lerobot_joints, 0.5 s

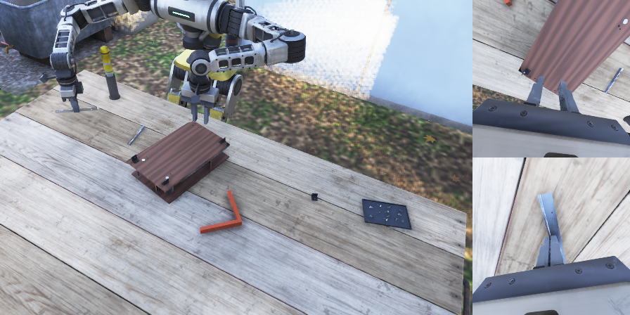R joints 64 52 -76 92 -106 84 -91, 466 -281 53, 0 0 -100, -77 -64 0, 1. L joints 107 61 -108 114 -84 83 62, 400 259 182, 1 0 -100, 17 -98 0, 30. Torso joints 384. Base. Camera 1196 763 921, -65 -30 -70, -46 89 6
{"right_j1.pos": 64.2, "right_j2.pos": 52.1, "right_j3.pos": -75.8, "right_j4.pos": 92.1, "right_j5.pos": -105.9, "right_j6.pos": 84.1, "right_j7.pos": -90.7, "right_grip.pos": 1, "left_j1.pos": 107.2, "left_j2.pos": 60.8, "left_j3.pos": -108.3, "left_j4.pos": 114.3, "left_j5.pos": -83.8, "left_j6.pos": 83.4, "left_j7.pos": 61.8, "left_grip.pos": 27, "t1.pos": 383.9, "forward.pos": 0.0, "left.pos": 0.0, "turn_left.pos": 0.0}

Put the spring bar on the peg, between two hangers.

{"right_j1.pos": 65.1, "right_j2.pos": 52.4, "right_j3.pos": -75.4, "right_j4.pos": 92.7, "right_j5.pos": -105.2, "right_j6.pos": 85.3, "right_j7.pos": -90.6, "right_grip.pos": 0, "left_j1.pos": 107.2, "left_j2.pos": 60.8, "left_j3.pos": -108.3, "left_j4.pos": 114.4, "left_j5.pos": -83.8, "left_j6.pos": 83.4, "left_j7.pos": 61.8, "left_grip.pos": 27, "t1.pos": 383.9, "forward.pos": 0.0, "left.pos": 0.0, "turn_left.pos": 0.0}
